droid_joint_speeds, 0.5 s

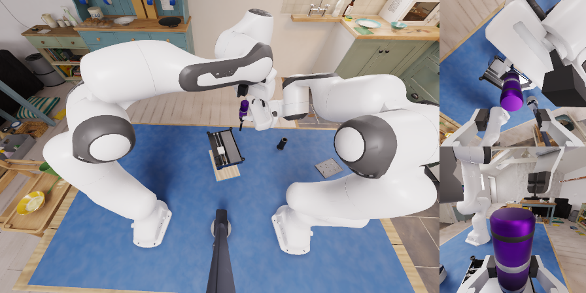R joints -15 -7 23 142 89 94 -136, 449 -87 377, -21 98 0, 98 21 0, 37. L joints 18 7 33 91 -3 84 18, 448 -88 469, 0 0 -100, -56 -83 0, 62. Camera -89 3 901, 55 2 -83, 4 -100 0

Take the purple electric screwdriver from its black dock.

[0.00, 0.00, 0.00, 0.00, 0.00, 0.00, 0.00, 0.67, 0.01, 0.01, 0.00, 0.01, -0.03, -0.01, 0.02, 0.23]
